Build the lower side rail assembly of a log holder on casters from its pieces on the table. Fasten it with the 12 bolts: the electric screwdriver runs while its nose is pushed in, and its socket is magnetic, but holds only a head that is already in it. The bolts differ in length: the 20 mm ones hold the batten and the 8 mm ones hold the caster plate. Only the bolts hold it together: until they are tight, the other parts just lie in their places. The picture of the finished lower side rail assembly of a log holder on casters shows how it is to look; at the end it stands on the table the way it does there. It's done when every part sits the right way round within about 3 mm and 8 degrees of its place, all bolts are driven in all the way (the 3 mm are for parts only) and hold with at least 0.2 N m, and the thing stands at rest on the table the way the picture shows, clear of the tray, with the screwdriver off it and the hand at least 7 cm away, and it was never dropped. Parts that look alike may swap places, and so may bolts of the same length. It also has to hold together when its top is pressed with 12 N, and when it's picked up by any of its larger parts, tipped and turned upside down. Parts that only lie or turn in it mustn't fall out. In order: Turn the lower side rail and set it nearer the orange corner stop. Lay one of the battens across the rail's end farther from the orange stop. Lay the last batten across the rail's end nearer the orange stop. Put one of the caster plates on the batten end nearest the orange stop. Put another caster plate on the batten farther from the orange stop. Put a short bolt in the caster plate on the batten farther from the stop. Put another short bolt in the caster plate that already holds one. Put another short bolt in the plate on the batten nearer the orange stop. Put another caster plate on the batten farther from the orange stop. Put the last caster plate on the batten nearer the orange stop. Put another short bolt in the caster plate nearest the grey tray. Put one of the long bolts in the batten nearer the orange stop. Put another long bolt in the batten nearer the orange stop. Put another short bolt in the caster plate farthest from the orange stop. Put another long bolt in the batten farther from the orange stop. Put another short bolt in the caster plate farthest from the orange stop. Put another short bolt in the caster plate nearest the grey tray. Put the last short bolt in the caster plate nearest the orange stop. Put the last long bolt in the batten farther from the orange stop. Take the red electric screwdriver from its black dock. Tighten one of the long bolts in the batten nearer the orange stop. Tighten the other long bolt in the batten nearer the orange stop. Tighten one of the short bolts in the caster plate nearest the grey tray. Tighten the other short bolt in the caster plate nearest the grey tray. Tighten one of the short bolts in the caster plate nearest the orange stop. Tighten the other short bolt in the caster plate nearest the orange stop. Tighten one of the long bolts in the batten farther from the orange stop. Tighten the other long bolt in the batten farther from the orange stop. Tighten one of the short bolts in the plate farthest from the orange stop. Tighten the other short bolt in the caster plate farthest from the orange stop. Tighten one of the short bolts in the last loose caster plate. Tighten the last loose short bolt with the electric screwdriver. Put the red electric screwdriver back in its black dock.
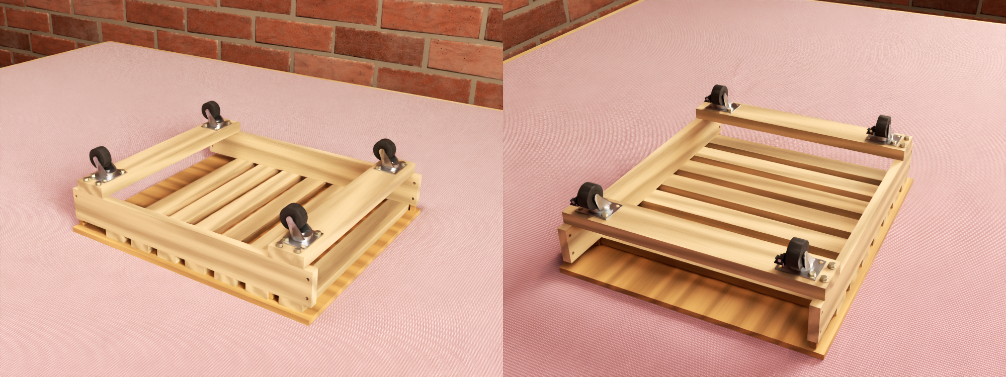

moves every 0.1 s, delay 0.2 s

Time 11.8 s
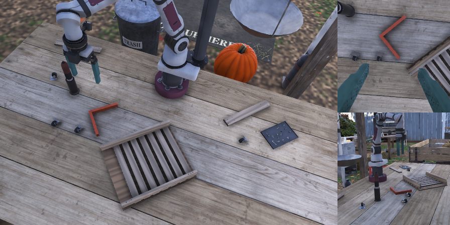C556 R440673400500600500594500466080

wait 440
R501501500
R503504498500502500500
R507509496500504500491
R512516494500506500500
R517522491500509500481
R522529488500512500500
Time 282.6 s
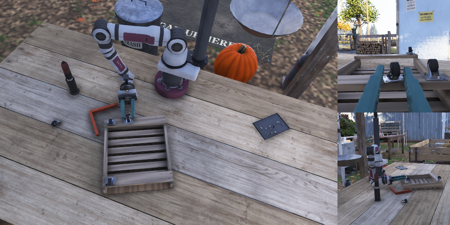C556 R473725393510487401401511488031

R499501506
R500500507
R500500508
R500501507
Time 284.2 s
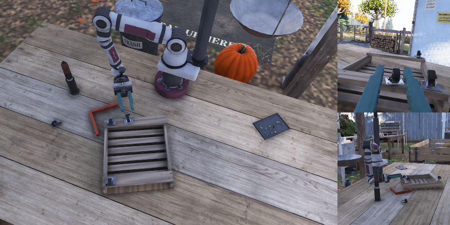C556 R472719400528493404404499472031

R502494499504488509504
R501495499505487509500
R501496498506487510500
R502497497506487511497
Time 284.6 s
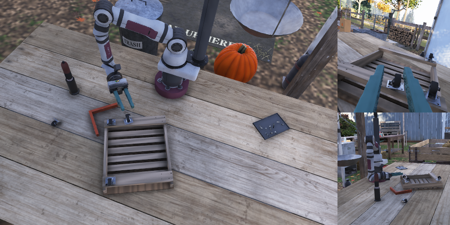C556 R473716400544504410411489456035

R502497497506486511500
R501498497507485511508
R500499498507485512500
R500499498507485513500
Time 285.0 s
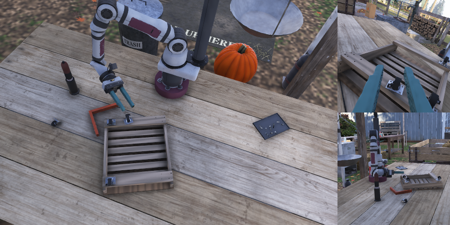C556 R474715398560520422425480437032

R500499497507484514500
R500500497507483515500
R500501498507483515500
R499501497507483516500
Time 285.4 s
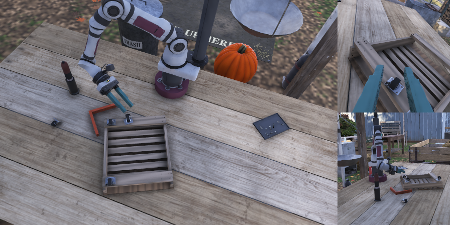C556 R474714397570541442447475419033

R499501497507483516500
R498501497507482517500
R497501497508482517500
R497501496508482518500
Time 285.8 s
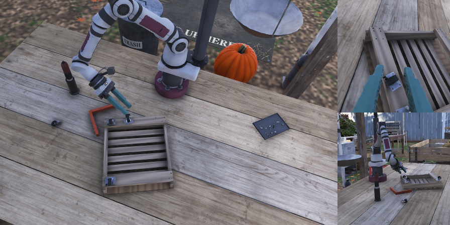C556 R474715396570563466477474406033

R496501496508482518500
R495502497508482518500
R495502498507483517500
R495502498506486514500
